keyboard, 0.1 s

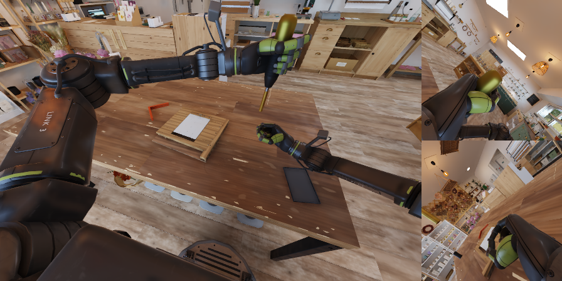R 172 383 400, -100 4 7, 7 -4 100, 0, tips 18 39 106, 20 52 108, 7 45 63, -10 43 56, -22 42 51. L 198 92 328, 69 -7 -72, -70 15 -70, 0, tips 36 -63 102, 20 -35 71, 5 -34 72, -9 -29 66, -21 -28 66. Base. Head 17 47. Camera 542, 0 73 68, 100 0 0

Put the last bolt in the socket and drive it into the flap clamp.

R> d7 f5 w2 e2 l3
